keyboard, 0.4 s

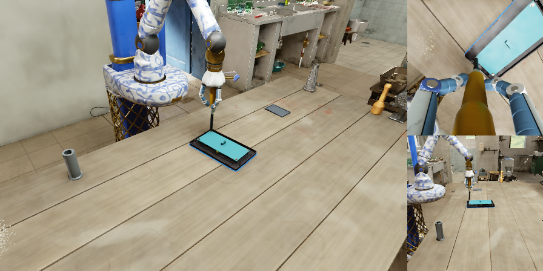R 56 513 980, 1 100 4, -45 4 -89, 21, tips 0 -20 146, 9 17 145, -15 6 145. Base. Camera 679, 2 57 82, 100 -4 0

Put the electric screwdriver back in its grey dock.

> r5 z7 index 1 -1 0
